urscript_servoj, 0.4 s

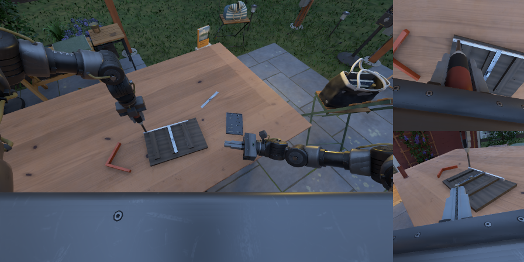R joints 41 52 -99 97 13 34 -137, 402 -137 140, 17 98 -9, 99 -17 0, 2. L joints 94 31 -125 93 -57 2 -8, 530 277 151, -1 0 -100, 34 -94 0, 32. Torso joints 832. Base. Head 0 60. Camera 116 0 751, 50 0 -87, 0 -100 0
servoj([0.7084, 0.9003, -1.7226, 1.6946, 0.2279, 0.5973, -2.3931]) # right
rq_move(251) # right
servoj([1.6362, 0.5381, -2.1782, 1.6310, -0.9974, 0.0291, -0.1390]) # left
rq_move(181) # left
set_torso([0.832])
set_base([0.000, 0.000, 0.0000])
set_head([-0.0015, 1.0476])

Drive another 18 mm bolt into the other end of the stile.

servoj([0.7117, 0.9029, -1.7227, 1.7028, 0.2255, 0.5911, -2.3929]) # right
rq_move(255) # right
servoj([1.6298, 0.7254, -2.1772, 1.7120, -0.8290, 0.0229, -0.2595]) # left
rq_move(231) # left
set_torso([0.830])
set_head([0.0005, 1.0464])
